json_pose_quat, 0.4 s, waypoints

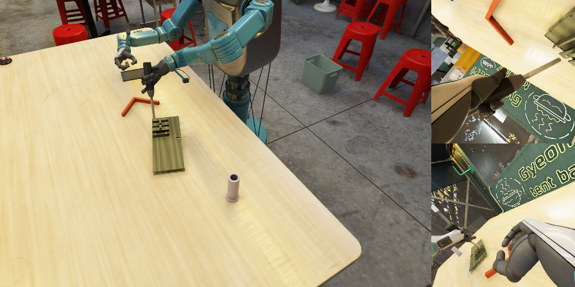R 571 -79 129, -34 92 -20, 94 33 -4, 4, tips 18 33 106, 18 60 108, 6 44 74. L 610 214 208, 76 65 5, -63 71 30, 0, tips 67 -96 78, 21 -31 71, 5 -29 59. Base. Camera 839 1181 833, -36 -61 -71, -87 50 1
{"right": {"position": [0.571, -0.079, 0.129], "rotation": [0.526, -0.455, -0.625, -0.354], "gripper": 0.004, "thumb": [0.018, 0.033, 0.106], "index": [0.018, 0.060, 0.108], "middle": [0.006, 0.044, 0.074]}, "left": {"position": [0.610, 0.214, 0.208], "rotation": [0.634, -0.139, 0.674, 0.353], "gripper": 0.000, "thumb": [0.067, -0.096, 0.078], "index": [0.021, -0.031, 0.071], "middle": [0.005, -0.029, 0.059]}, "base": [0.000, 0.000, 0.000]}

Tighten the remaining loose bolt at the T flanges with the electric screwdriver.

{"right": {"middle": [0.006, 0.044, 0.073]}, "left": {"position": [0.608, 0.236, 0.223], "rotation": [0.600, -0.185, 0.708, 0.323], "thumb": [0.065, -0.096, 0.080], "index": [0.021, -0.031, 0.065], "middle": [0.005, -0.035, 0.057]}}
